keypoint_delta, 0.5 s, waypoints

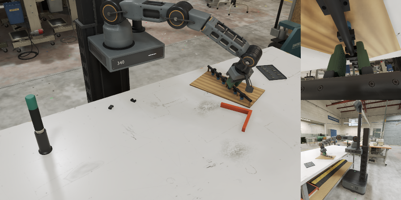R 376 682 1131, -17 91 39, -92 0 -39, 23. Base. Camera 732, 0 57 82, 100 1 0

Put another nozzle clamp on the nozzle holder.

R500505500479500491521500509 B500500500
